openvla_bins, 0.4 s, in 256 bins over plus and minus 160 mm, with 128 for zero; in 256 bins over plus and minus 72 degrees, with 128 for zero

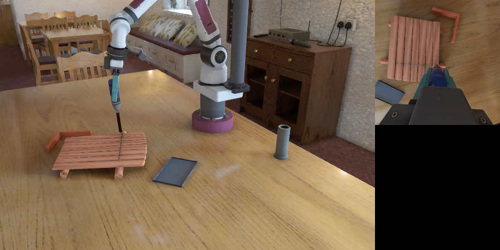R -254 -102 1127, -17 87 46, -14 -49 86, 30. Camera 550, -1 -91 -41

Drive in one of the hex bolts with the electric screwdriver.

126 123 135 120 128 128 65
